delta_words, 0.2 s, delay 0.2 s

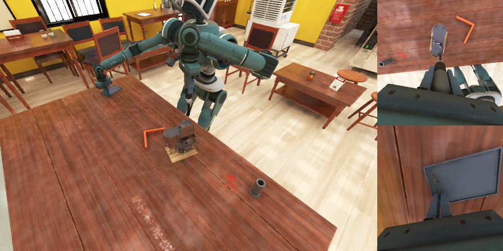R -632 751 1124, -1 100 0, 53 1 85, 5. L 2 387 623, -2 100 -1, -38 0 93, 30. Base. Camera 766, 0 70 72, 100 -1 0

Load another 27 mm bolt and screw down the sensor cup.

R right 0 tipaway 0 close 5 L up 1 close 30 B500500500
